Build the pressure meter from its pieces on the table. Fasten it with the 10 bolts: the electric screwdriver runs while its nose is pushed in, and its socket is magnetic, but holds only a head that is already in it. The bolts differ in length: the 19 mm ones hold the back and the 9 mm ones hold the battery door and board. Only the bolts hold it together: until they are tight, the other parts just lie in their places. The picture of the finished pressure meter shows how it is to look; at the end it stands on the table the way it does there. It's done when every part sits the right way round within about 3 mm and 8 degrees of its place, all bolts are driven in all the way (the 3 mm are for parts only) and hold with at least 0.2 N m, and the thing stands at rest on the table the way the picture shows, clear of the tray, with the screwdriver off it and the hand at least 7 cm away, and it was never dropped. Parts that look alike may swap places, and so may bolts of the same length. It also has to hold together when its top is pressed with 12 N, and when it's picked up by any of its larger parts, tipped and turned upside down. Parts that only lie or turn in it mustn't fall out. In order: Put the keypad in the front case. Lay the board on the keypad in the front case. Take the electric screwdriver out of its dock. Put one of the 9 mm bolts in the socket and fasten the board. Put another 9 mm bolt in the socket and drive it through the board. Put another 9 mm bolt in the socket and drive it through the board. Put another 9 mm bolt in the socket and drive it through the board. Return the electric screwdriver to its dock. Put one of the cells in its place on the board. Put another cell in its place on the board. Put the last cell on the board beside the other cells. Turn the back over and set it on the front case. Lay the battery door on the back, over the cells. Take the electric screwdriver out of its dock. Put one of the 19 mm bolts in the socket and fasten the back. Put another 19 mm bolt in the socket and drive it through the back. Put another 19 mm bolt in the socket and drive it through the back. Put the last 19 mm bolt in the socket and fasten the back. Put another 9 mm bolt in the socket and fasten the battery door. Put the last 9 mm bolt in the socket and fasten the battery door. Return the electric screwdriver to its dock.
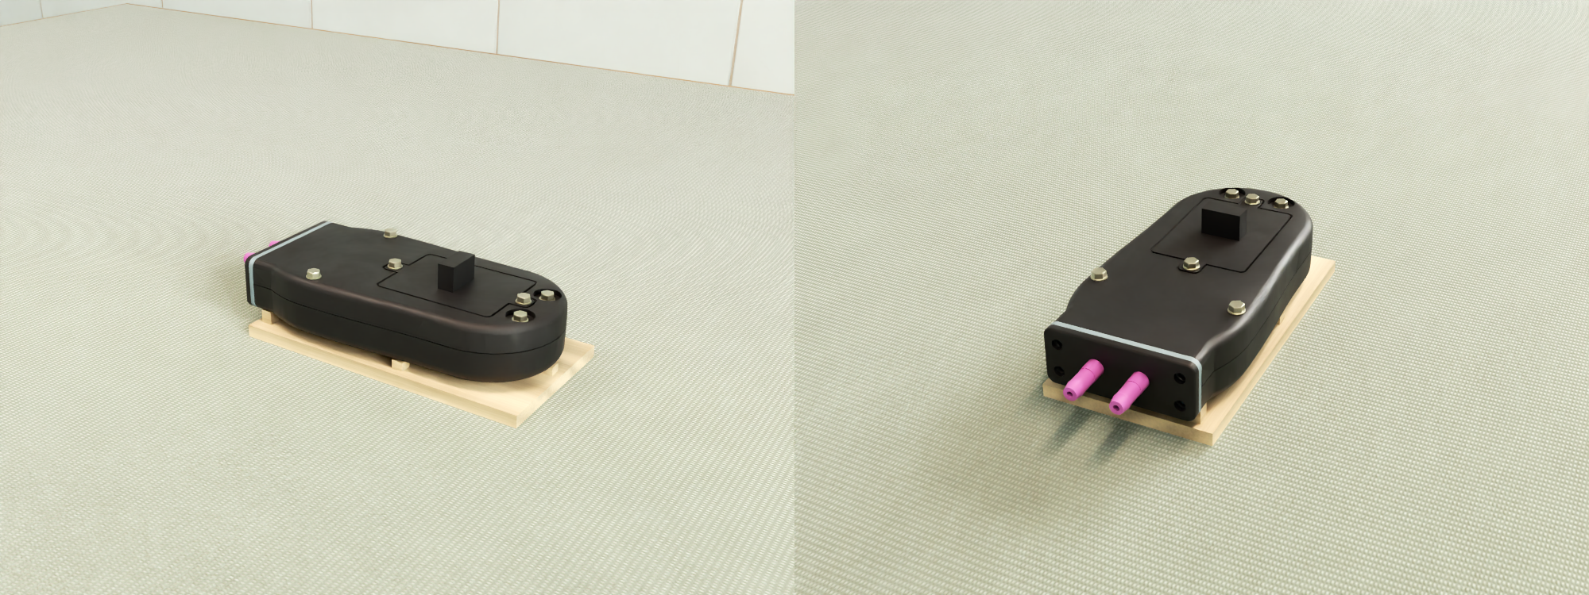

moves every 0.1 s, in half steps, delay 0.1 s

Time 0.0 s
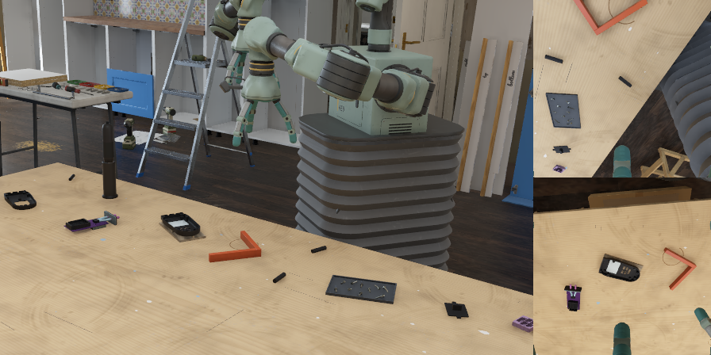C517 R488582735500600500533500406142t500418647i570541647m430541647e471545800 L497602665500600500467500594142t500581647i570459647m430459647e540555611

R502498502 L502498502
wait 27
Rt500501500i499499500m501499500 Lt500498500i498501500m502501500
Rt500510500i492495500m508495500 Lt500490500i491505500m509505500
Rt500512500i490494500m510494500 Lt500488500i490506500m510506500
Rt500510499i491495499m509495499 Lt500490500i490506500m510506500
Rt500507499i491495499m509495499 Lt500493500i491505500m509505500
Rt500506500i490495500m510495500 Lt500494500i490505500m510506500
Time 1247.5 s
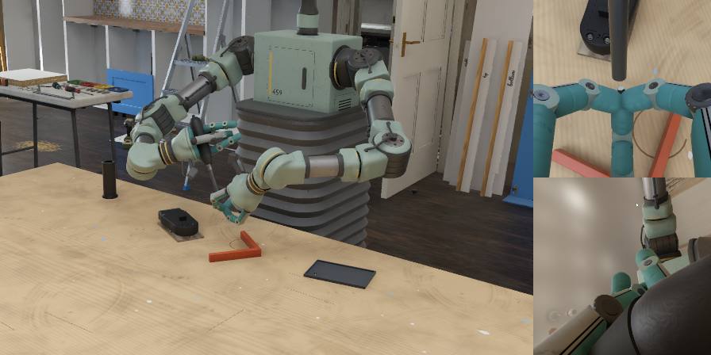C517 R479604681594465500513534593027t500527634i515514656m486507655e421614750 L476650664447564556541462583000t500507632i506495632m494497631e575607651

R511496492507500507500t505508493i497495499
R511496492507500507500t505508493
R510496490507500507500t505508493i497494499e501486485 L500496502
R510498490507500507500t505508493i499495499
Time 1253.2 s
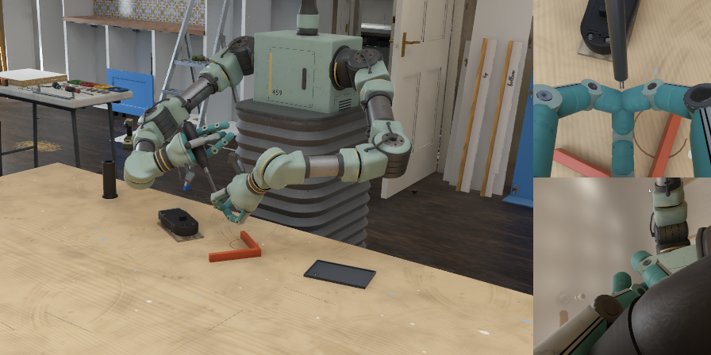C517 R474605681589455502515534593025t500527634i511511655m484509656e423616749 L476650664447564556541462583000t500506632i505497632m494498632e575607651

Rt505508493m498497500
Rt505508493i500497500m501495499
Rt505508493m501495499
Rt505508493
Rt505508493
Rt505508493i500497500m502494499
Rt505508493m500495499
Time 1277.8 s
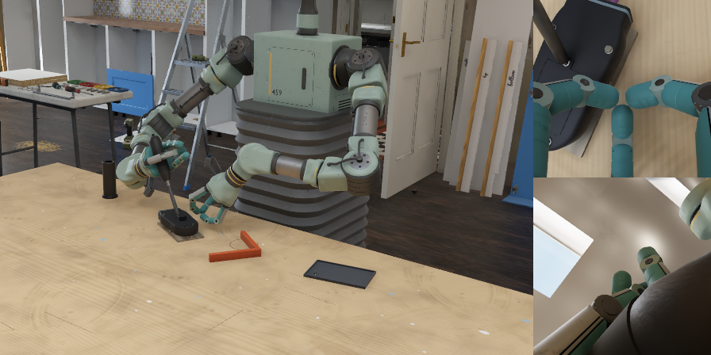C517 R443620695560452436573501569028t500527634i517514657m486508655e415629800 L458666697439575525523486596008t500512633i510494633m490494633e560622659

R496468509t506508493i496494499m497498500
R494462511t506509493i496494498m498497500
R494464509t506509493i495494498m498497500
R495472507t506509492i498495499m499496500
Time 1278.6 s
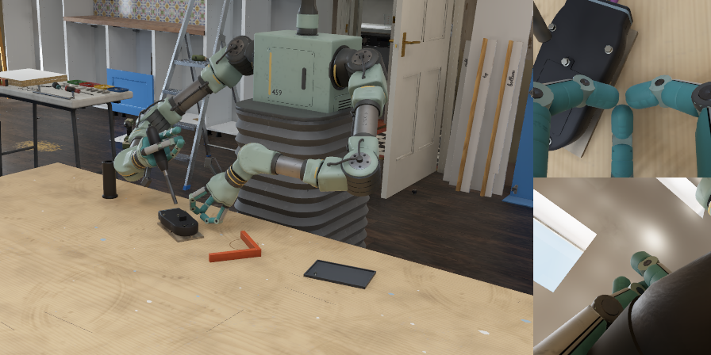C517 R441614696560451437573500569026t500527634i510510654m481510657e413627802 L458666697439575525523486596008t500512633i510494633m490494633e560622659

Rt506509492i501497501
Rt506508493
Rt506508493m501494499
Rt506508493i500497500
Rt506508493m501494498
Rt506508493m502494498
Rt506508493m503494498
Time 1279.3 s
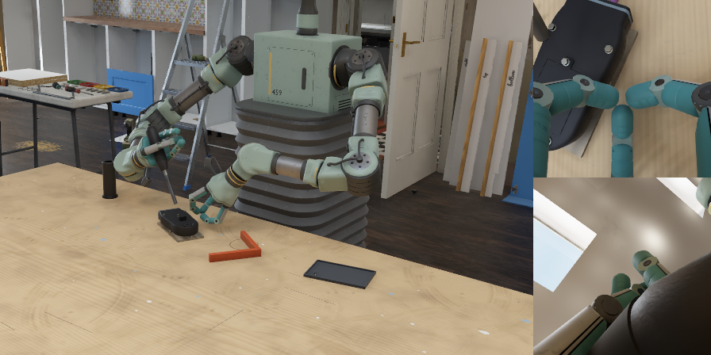C517 R441614696560451437573500569024t500527634i512512655m486507655e413627802 L458666697439575525523486596008t500512633i510494633m490494633e560622659

Rt506508493i500496499m503495498
Rt506508493m501496499
Rt506508493
Rt506508493i500496500m498497500
Rt506508493i499496500
Rt506508493i500496500m498498500
Rt506508493i501497500
Rt506508493m498498501
Rt506508493
Rt506508493
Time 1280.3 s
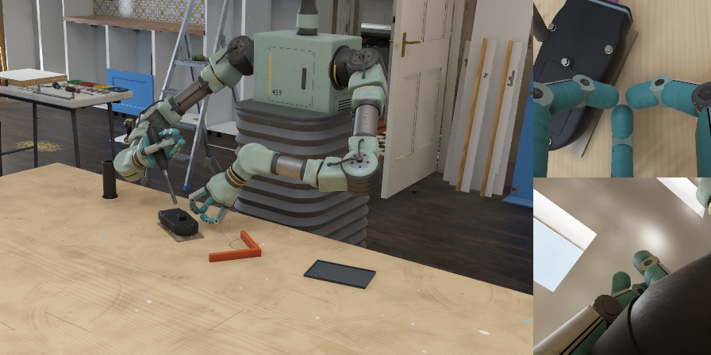C517 R441614696560451437573500569025t500527634i513512655m485508655e413627802 L458666697439575525523486596008t500512633i510494633m490494633e560622659

Rt506508493
Rt506508493
Rt506508493
Rt506508493
Rt506508493
Rt506508493
Rt506508493
Rt506508493
Rt506508493
Rt506508493
Rt506508493
Rt506508493
Rt506508493
Rt506508493
Rt506508493
Rt506508493i500496500
Rt506508493
Rt506508493
Rt506508493i501496499
Rt506508493
Rt506508493i500495499
Rt506508493i499495499
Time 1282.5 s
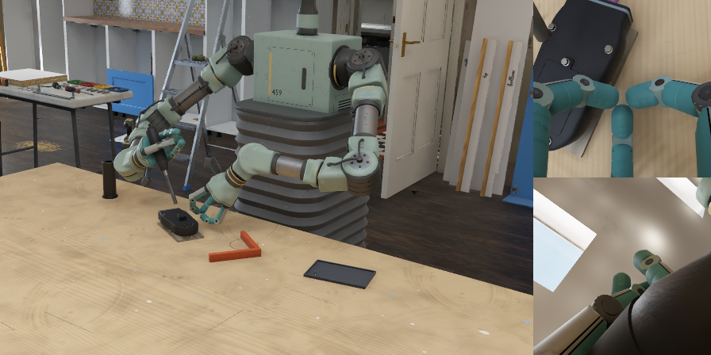C517 R441614696560451437573500569024t500527634i511511654m485508655e413627802 L458666697439575525523486596008t500512633i510494633m490494633e560622659

Rt506508493i498495499
Rt506508493
Rt506508493i498496499
Rt506508493
Rt506508493
Rt506508493
Rt506508493i500497500
Rt506508493
Rt506508493
Rt506508493i502498501
Rt506508493
Rt506508493i503499501
Rt506508493
Rt506508493i502498500
Rt506508493
Rt506508493i500497500
Rt506508493i499496500m500497499
Rt506508493
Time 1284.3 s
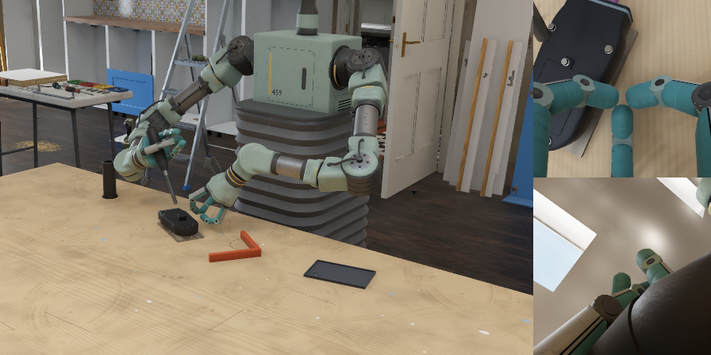C517 R441614696560451437573500569027t500527634i516514656m485508655e413627802 L458666697439575525523486596008t500512633i510494633m490494633e560622659

Rt506508493i497495499
Rt506508493i496494499m500496499
Rt506508493m499497500
Rt506508493
Rt506508493i496493498
Rt506508493i495493498
Rt506508493i497494498m501496500
Rt506508493i501496499
Rt506508493i502497500m500496500
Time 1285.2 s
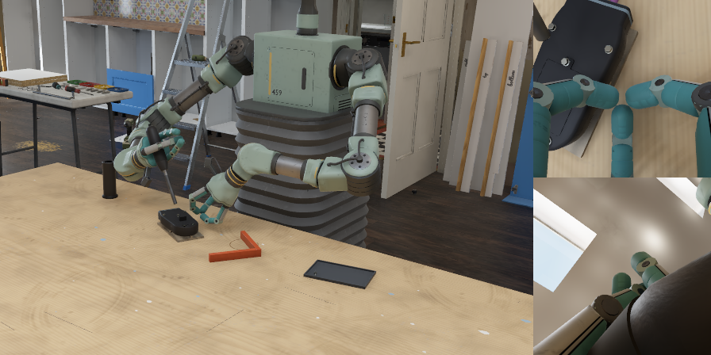C517 R441614696560451437573500569024t500527634i510511655m485508656e413627802 L458666697439575525523486596008t500512633i510494633m490494633e560622659

Rt506508493i502497500
Rt506508493i502497500m499496500
Rt506508493m498496500
Rt506508493i500496500m498496500
Rt506508493m501495499
Rt506508493
Rt506508493i501497500m501495499
Rt506508493m501495499
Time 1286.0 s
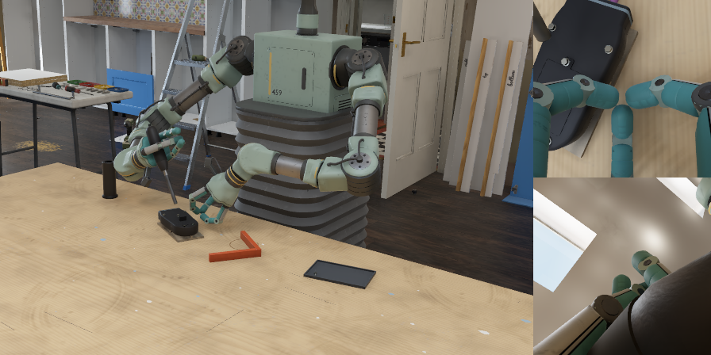C517 R441614696560451437573500569025t500527634i513512655m485508655e413627802 L458666697439575525523486596008t500512633i510494633m490494633e560622659

Rt506508493i502498500m502494498
Rt506508493m502494498
Rt506508493
Rt506508493m501495498
Rt506508493i500497500m502495498
Rt506508493m501495499
Rt506508493m499496500
Rt506508493
Rt506508493
Rt506508493m499497500
Rt506508493
Rt506508493m498497501
Rt506508493
Rt506508493m498498501
Rt506508493i499496500m497498501
Rt506508493
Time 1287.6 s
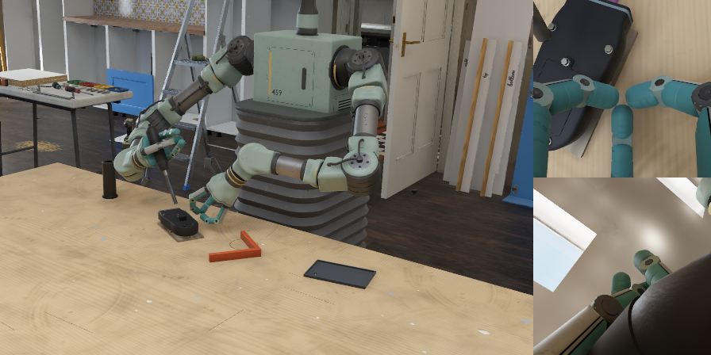C517 R441614696560451437573500569027t500527634i513513656m483509656e413627802 L458666697439575525523486596008t500512633i510494633m490494633e560622659

Rt506508493
Rt506508493m503494499
Rt506508493i497495499m504494498
Rt506508493
Rt506508493
Rt506508493m499497499
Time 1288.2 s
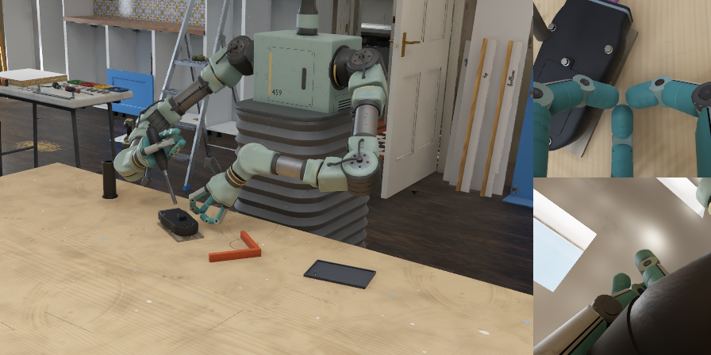C517 R441614696560451437573500569025t500527635i513513656m486508655e413627802 L458666697439575525523486596008t500512633i510494633m490494633e560622659

Rt506508493i498495498m498497500
Rt506508493m499497500
Rt506508493i500496499m499497500
Rt506508493i500496500
Rt506508493i502497500
Rt506508493i500496500
Rt506508493i501497500
Rt506508493i500496500
Rt506508493i501497500
Rt506508493
Rt506508493i501497500
Rt506508493i501497500
Rt506508493
Rt506508493
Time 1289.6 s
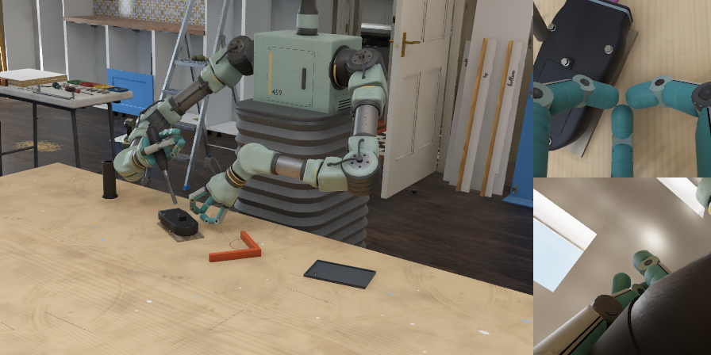C517 R441614696560451437573500569027t500527635i513512656m484509656e413627802 L458666697439575525523486596008t500512633i510494633m490494633e560622659

Rt506508493
Rt506508493
Rt506508493
Rt506508493
Rt506508493
Rt506508493
Rt506508493
Rt506508493
Rt506508493m499496500
Rt506508493
Rt506508493
Rt506508493
Rt506508493
Rt506508493
Rt506508493
Rt506508493i501496500
Rt506508493m501496500
Rt506508493
Rt506508493m500496500
Rt506508493m499496500
Rt506508493m501495499
Rt506508493
Rt506508493i499496500m501495499
Rt506508493m501495499
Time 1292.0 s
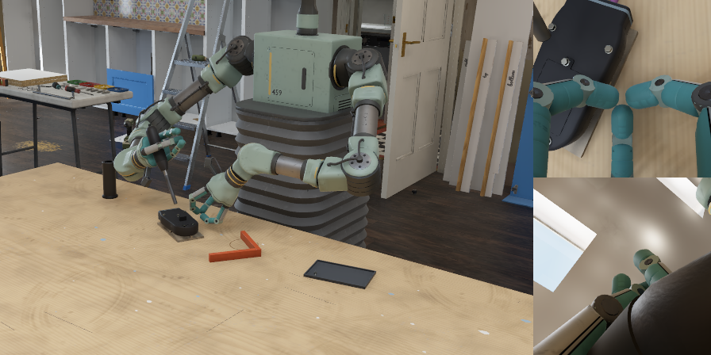C517 R441614696560451437573500569027t500527635i514513656m484509656e413627802 L458666697439575525523486596008t500512633i510494633m490494633e560622659

Rt506508493i499496500m501495499
Rt506508493i496495498m502495499
Rt506508493i494493498m501495499
Rt506509493i493492497
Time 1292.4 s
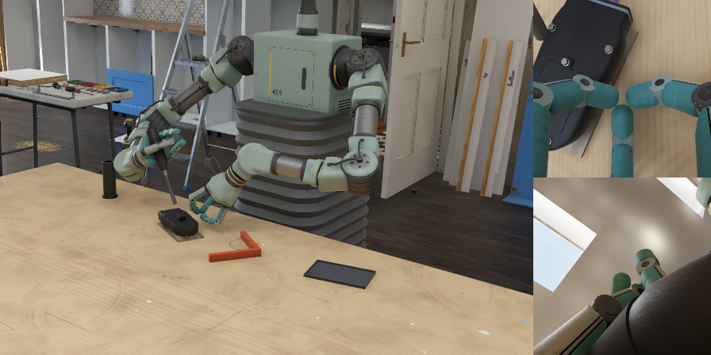C517 R441614696560451437573500569025t500527635i512513656m485508655e413627802 L458666697439575525523486596008t500512633i510494633m490494633e560622659

Rt506509493i500496499
Rt506509492
Rt506510491i502497499
Rt506510491i502497499
Rt506510491i502497499
Rt506509492i503497498m499496500
Rt506509492
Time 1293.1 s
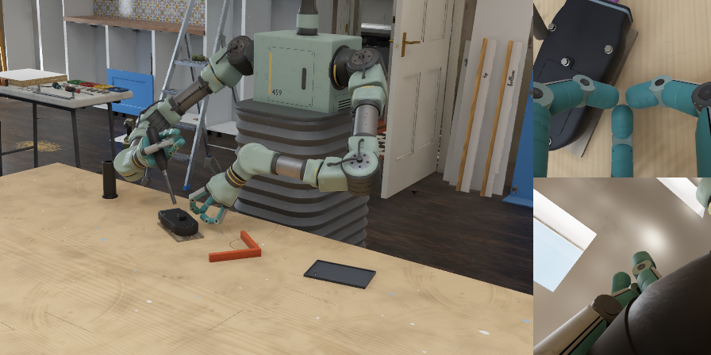C517 R441614696560451437573500569025t500527635i513513656m485508655e413627802 L458666697439575525523486596008t500512633i510494633m490494633e560622659

Rt506509493i499495497
Rt506508493i501496498m499496499
Rt506509492i503498499
Rt506509491i505499500m500496499
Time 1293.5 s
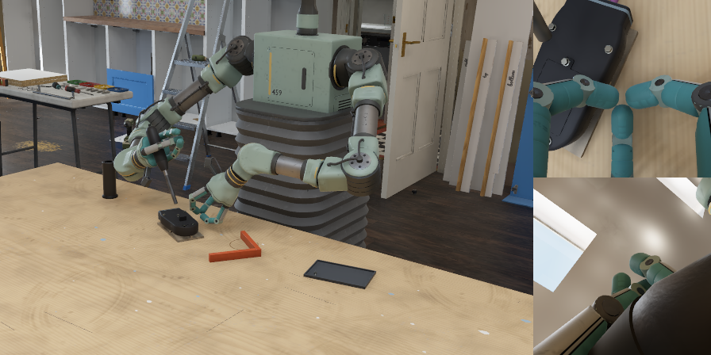C517 R441614696560451437573500569023t500527635i510510652m485508655e413627802 L458666697439575525523486596008t500512633i510494633m490494633e560622659

Rt506508493i506500502
Rt506508493i503499501m500496500
Rt506508493i501498501
Rt506508493m499496500
Rt506508493i500498501
Rt506508493i499498501
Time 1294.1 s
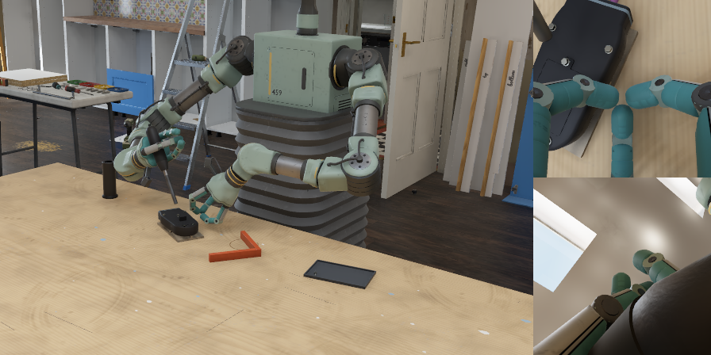C517 R441614696560451437573500569026t500527634i514512654m485508656e413627802 L458666697439575525523486596008t500512633i510494633m490494633e560622659

Rt506508493
Rt506508493
Rt506508493
Rt506508493i498497500
Rt506508493
Rt506508493
Rt506508493m500497499
Rt506508493
